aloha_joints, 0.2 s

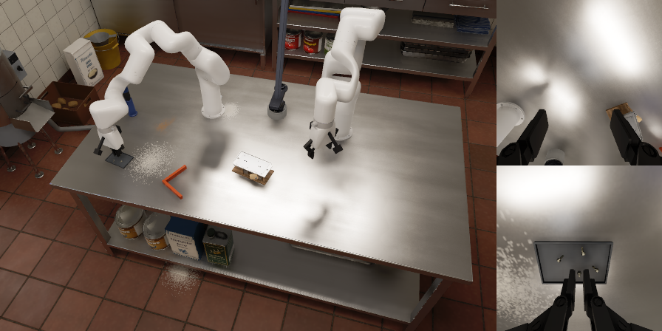R joints -23 28 -15 113 10 41 -34, 483 -659 807, 0 0 -100, -19 -98 0, 11. L joints -3 -24 11 143 5 61 55, 400 271 971, 0 0 -100, 77 -64 0, 84. Camera 1519 353 2156, -62 -22 -76, -28 96 -4
[-0.044, -0.416, 0.199, 2.489, 0.090, 1.061, 0.967, 0.95, -0.408, 0.484, -0.266, 1.970, 0.182, 0.712, -0.593, 0.12]

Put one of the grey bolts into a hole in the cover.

[-0.044, -0.416, 0.198, 2.489, 0.090, 1.062, 0.967, 0.95, -0.410, 0.514, -0.258, 1.946, 0.190, 0.703, -0.592, 0.12]
